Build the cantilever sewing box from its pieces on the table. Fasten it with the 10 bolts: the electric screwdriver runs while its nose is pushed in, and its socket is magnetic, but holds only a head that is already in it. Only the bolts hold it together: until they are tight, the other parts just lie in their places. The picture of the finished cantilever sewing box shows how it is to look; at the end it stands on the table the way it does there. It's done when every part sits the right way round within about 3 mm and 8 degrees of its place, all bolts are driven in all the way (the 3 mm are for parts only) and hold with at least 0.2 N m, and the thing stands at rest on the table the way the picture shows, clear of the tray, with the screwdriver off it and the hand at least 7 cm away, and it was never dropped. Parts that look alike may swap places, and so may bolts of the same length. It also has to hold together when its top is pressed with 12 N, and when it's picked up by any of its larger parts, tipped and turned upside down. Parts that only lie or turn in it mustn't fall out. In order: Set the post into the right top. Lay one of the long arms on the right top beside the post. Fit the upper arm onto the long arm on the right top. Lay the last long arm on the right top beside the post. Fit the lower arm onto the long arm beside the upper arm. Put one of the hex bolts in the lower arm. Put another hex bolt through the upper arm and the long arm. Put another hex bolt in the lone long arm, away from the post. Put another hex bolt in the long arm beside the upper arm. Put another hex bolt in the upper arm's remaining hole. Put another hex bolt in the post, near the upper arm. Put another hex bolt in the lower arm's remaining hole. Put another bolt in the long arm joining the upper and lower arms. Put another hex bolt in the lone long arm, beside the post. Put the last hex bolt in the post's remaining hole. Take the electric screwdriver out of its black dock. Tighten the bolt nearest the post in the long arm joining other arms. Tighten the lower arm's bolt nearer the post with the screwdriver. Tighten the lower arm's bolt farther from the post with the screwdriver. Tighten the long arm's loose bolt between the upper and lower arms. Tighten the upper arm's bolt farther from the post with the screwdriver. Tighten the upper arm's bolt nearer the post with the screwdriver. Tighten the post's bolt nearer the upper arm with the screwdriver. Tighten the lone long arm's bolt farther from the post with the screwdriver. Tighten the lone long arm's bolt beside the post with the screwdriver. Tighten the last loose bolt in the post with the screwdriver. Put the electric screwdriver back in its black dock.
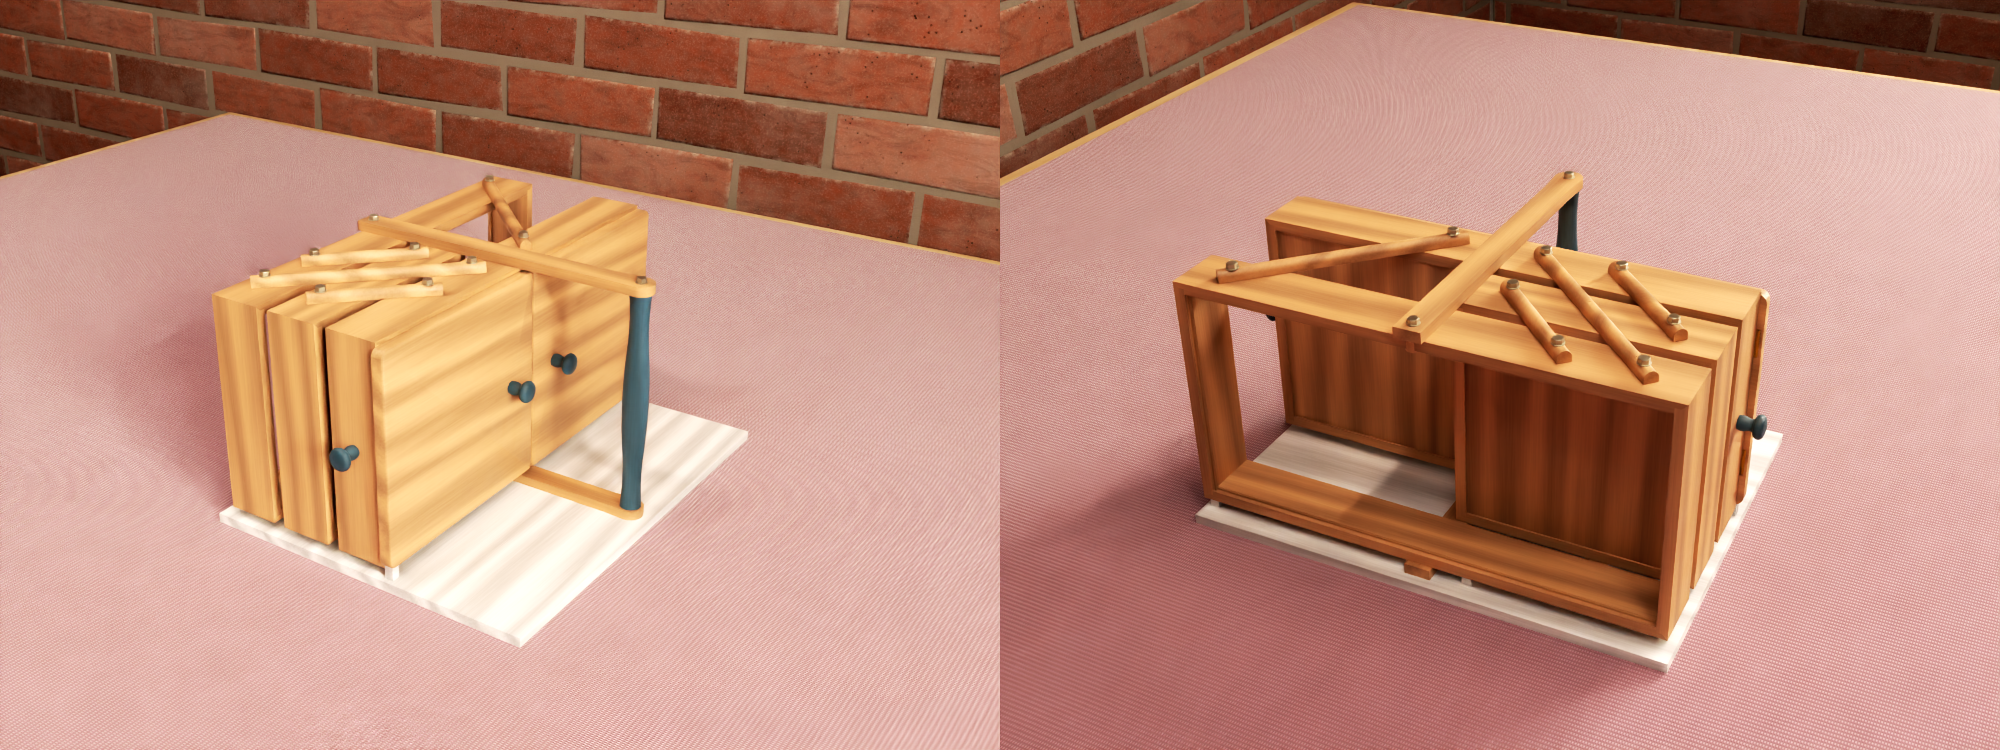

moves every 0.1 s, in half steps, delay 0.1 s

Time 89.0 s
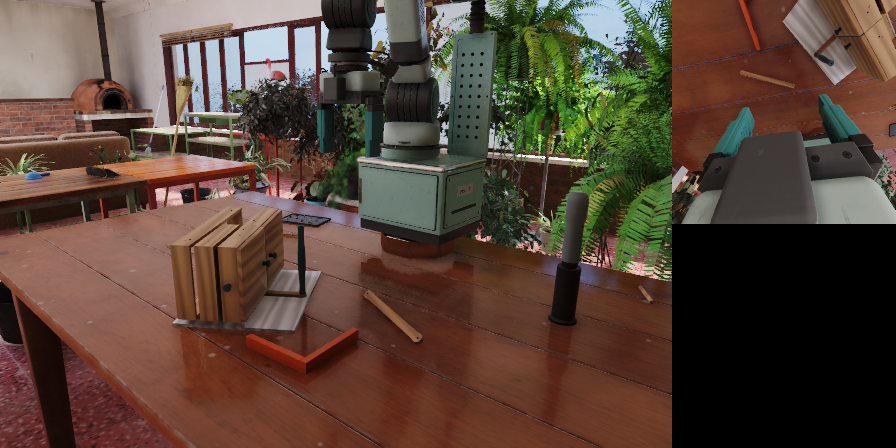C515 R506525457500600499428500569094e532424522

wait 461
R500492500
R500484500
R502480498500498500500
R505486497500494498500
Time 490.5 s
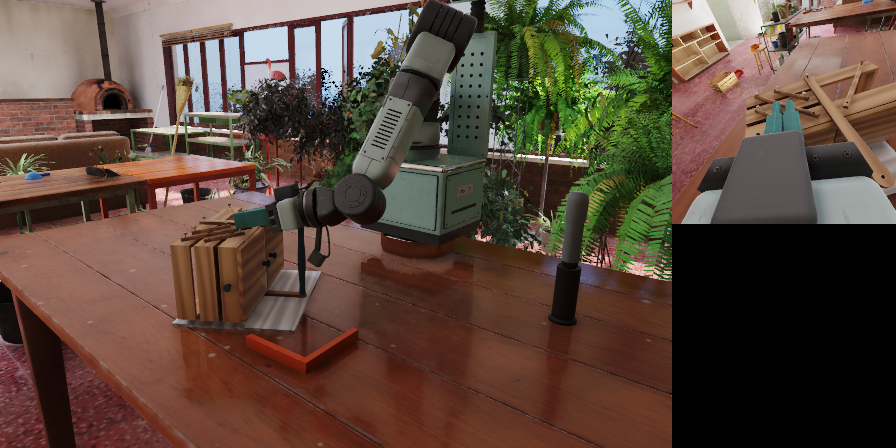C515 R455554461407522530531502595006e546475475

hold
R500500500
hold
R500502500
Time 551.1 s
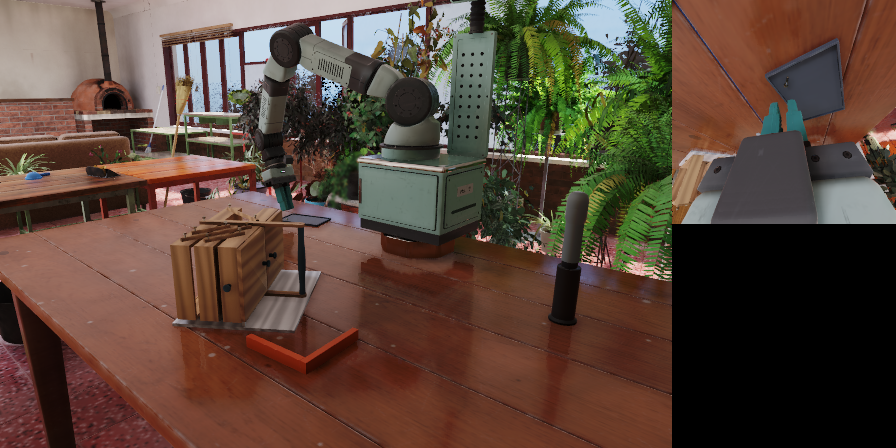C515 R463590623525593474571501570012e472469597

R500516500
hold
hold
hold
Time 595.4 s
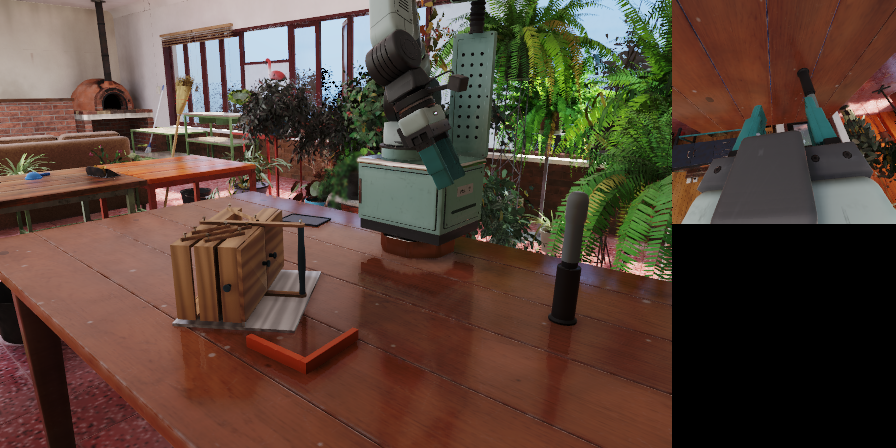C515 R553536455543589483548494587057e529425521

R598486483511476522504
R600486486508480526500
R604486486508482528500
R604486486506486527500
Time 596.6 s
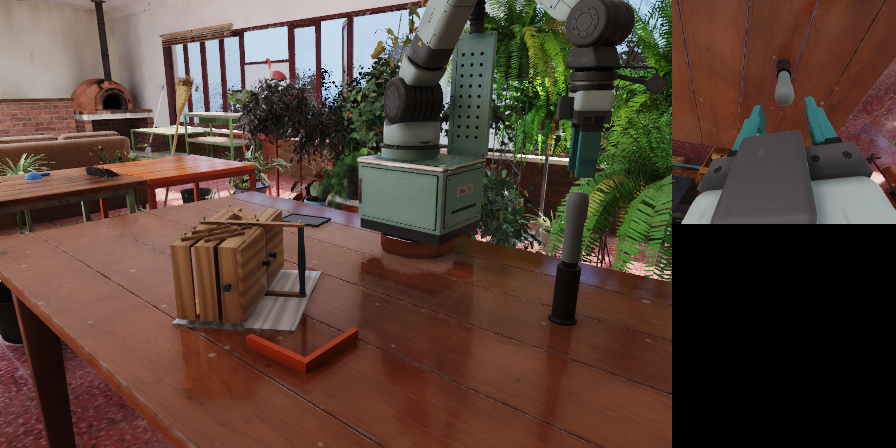C515 R602532450500600500529500596058e569431511

R500520498
hold
R500504500
hold
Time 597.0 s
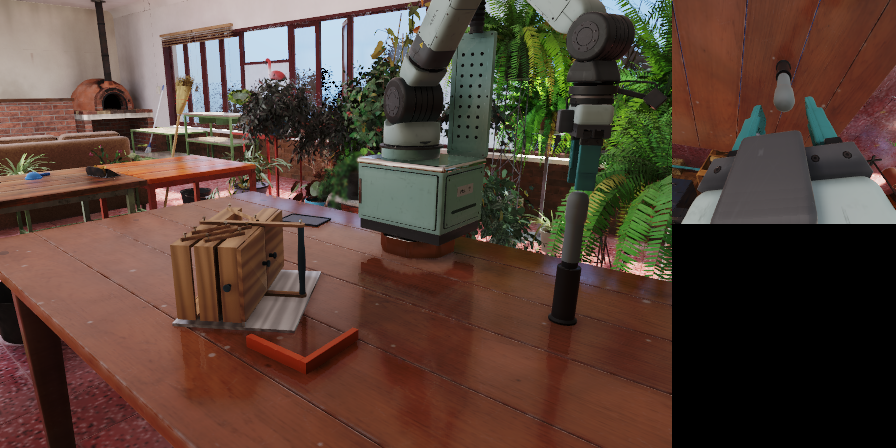C515 R603538450500600500529500596058e570433509

hold
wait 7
R500506500
R500516500
R500532500
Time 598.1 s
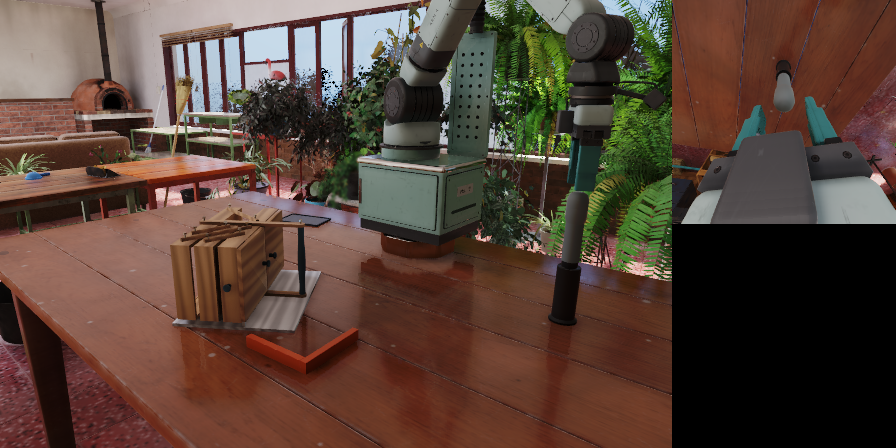C515 R603538450500600500529500596058e570433508

R500544500
R500554500
R500560500
R502556500
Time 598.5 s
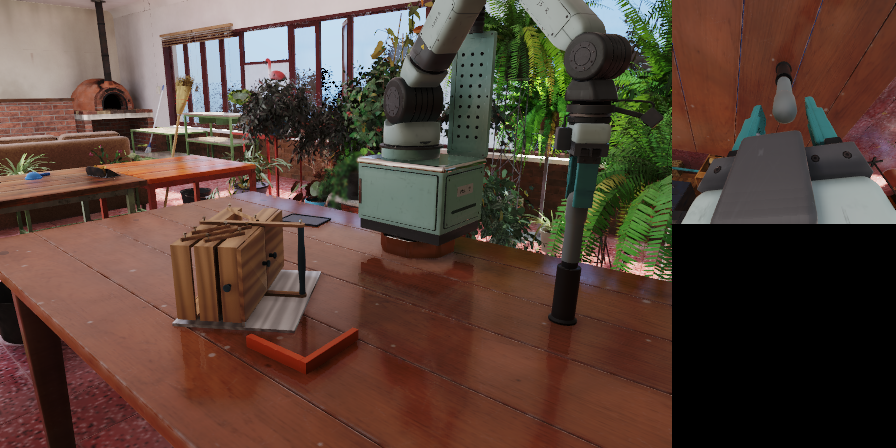C515 R603546450500600500529500596058e572436505

R502550500
R500538500
R498524500e498512488
R498514500
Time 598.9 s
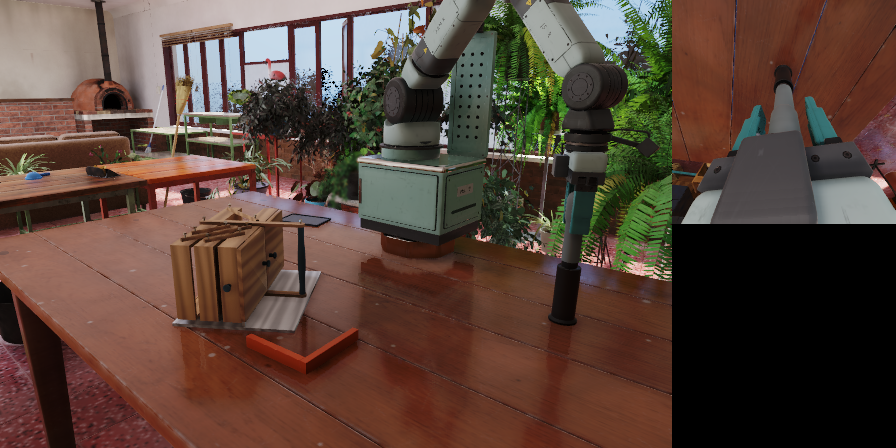C515 R603557450500600500528500596058e575441501

hold
hold
R502498500500500500460
R502498500500500500460
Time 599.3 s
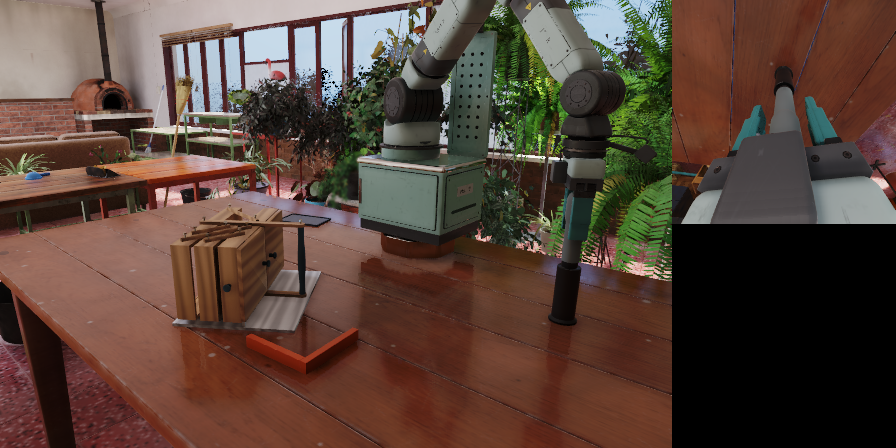C515 R603559450500600500529500596058e574442500

R500500500500500500460
R500500500500500500460
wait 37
R500498500
R500486500
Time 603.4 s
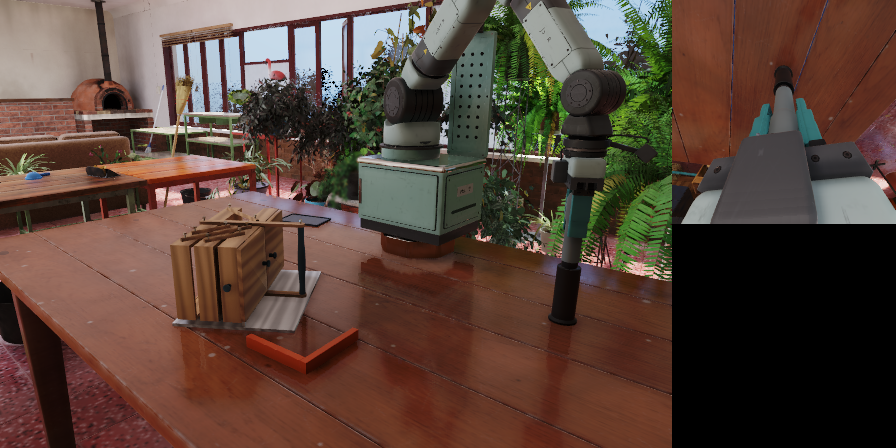C515 R603558450500600500529500596035e574442500

R498470500
R500448500
R500434500
R500416498
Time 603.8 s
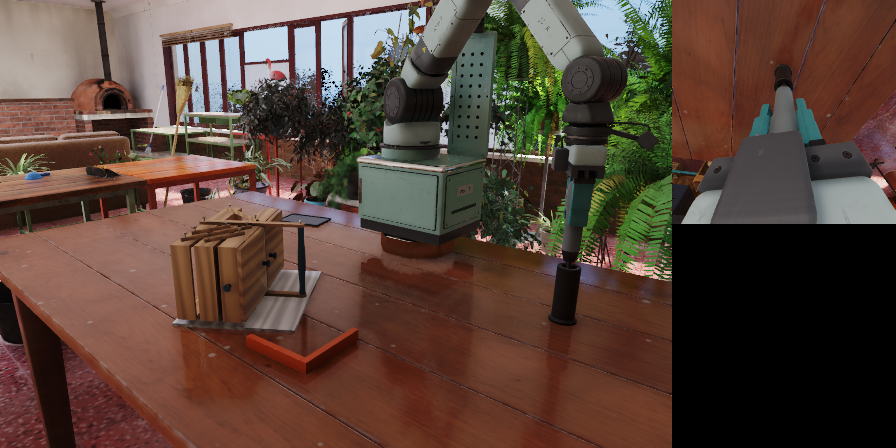C515 R603553450500600500529500596035e573439502

R498414500
R500424500
R496436501
R478452500
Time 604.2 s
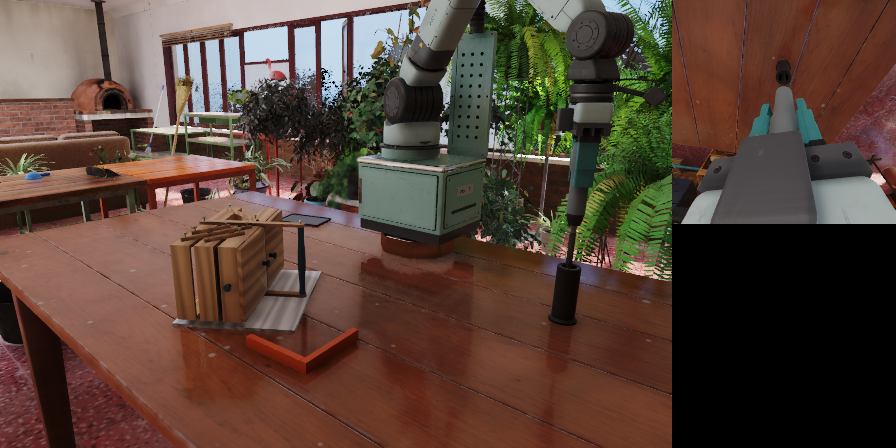C515 R603537450500600500529500596035e570433509

R454462499
R425470500
R407474501
R396476501
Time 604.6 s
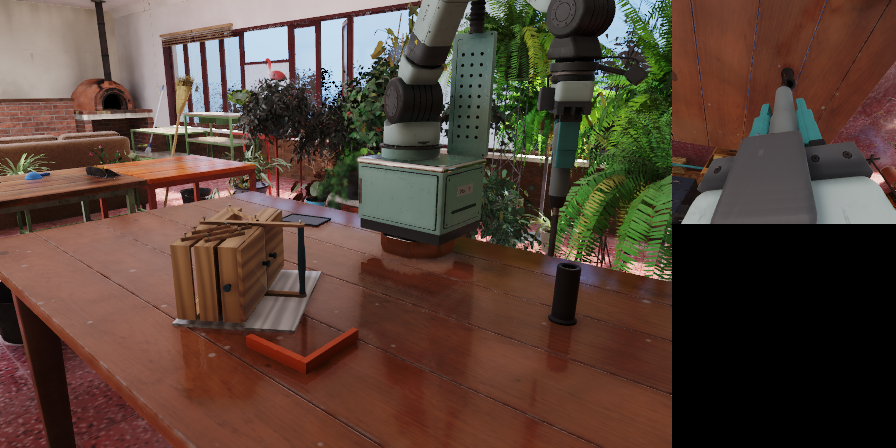C515 R592528450500600500529500596035e565428513

R394478503
R395480507
R391482509
R393482509
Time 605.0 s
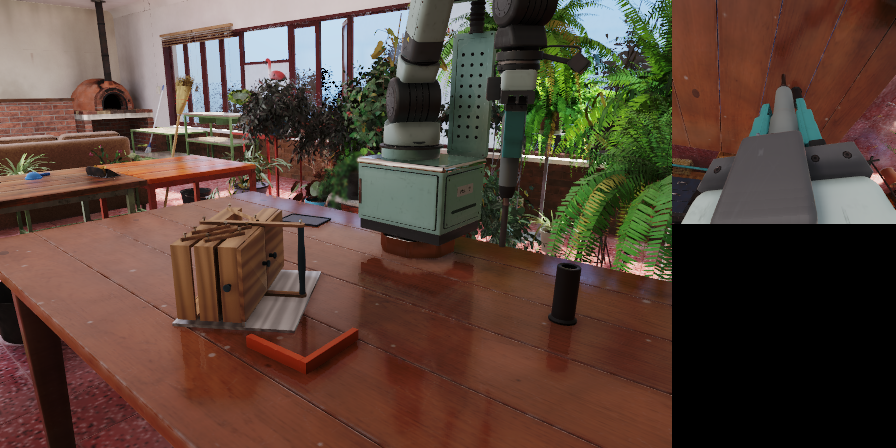C515 R570524451500600500529500596035e556424518

R391482509
R391482511
R393484513
R390484515
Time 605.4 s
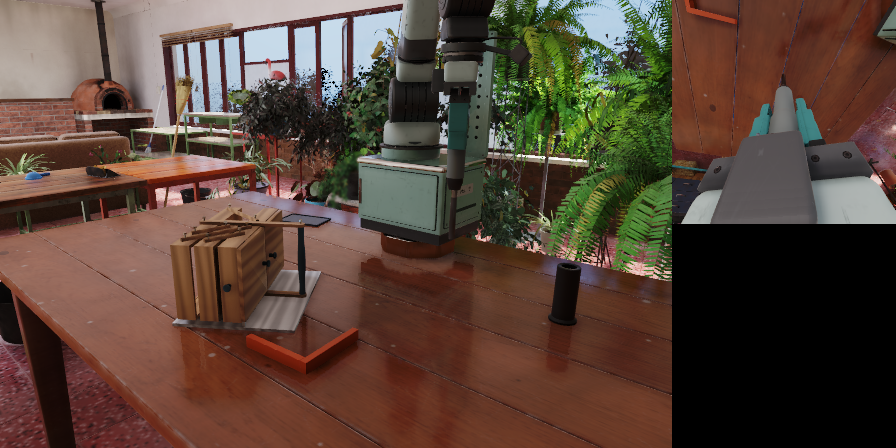C515 R548521453500600500529500596035e548422522

R395484513
R392484515
R392484517
R392484519
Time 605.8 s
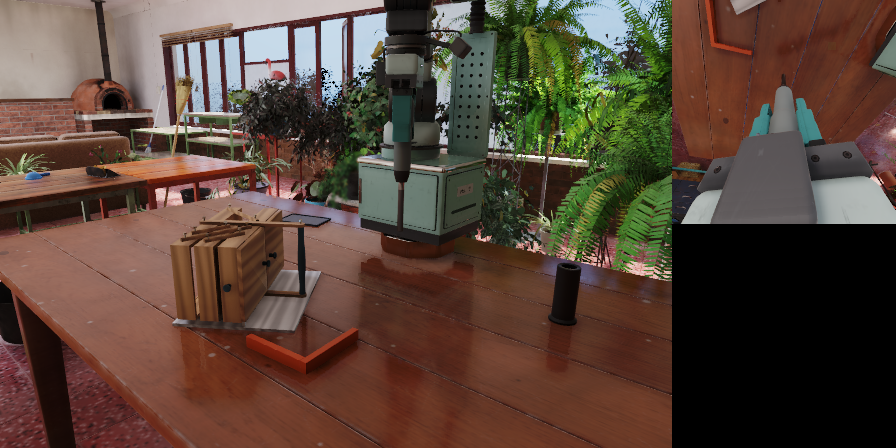C515 R525518455500600500529500596035e542421525

R394486519
R391486521
R393488523
R395488524
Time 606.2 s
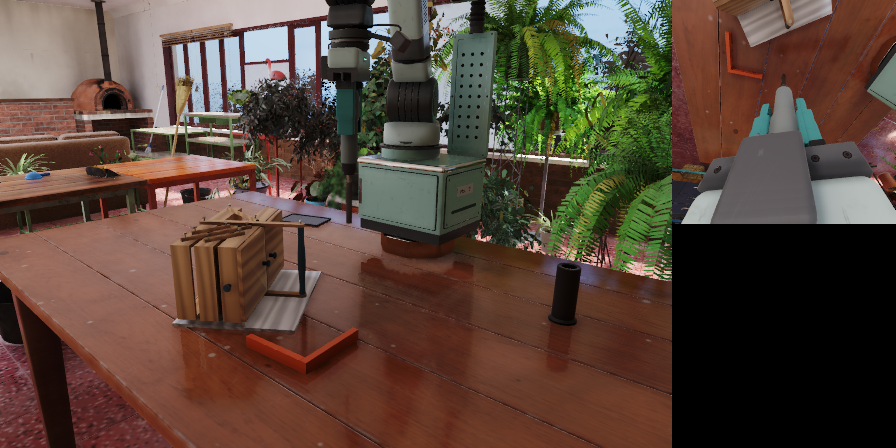C515 R506516459500600500529500596035e535421526

R392490527
R392490529
R396490530
R400492530500500500500
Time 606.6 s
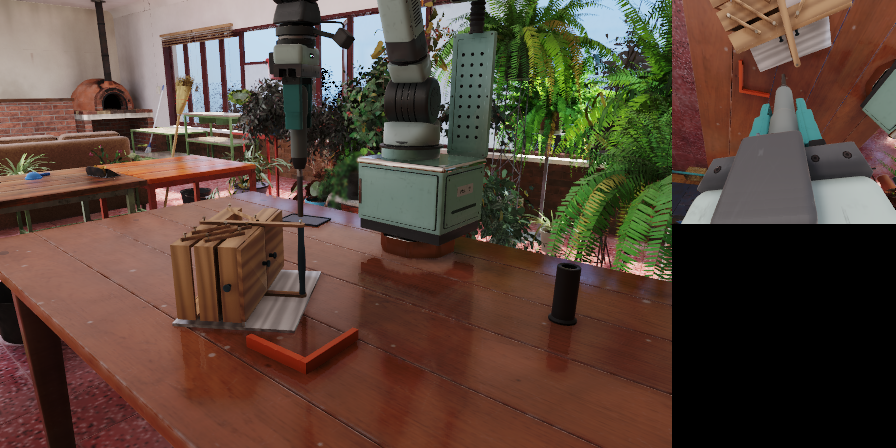C515 R481514465500600500529500596035e527423525

R404494531
R419498525
R434500520
R455508515
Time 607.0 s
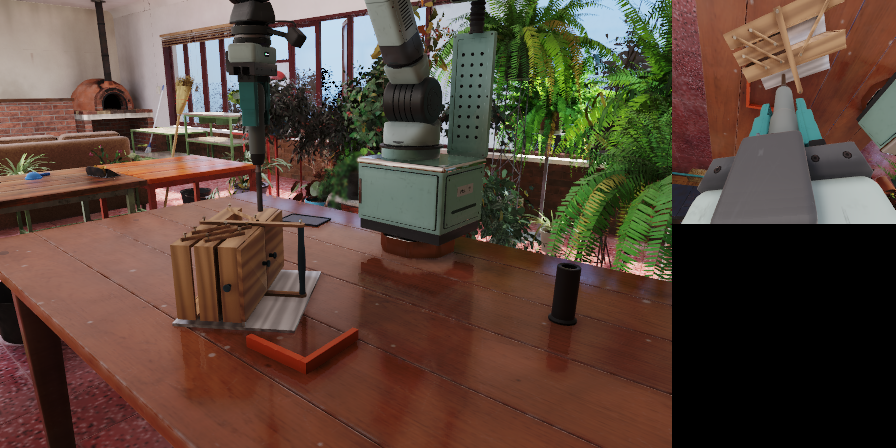C515 R463513470500600500528500596035e519427524

R470514509
R485518504
R494516501
hold
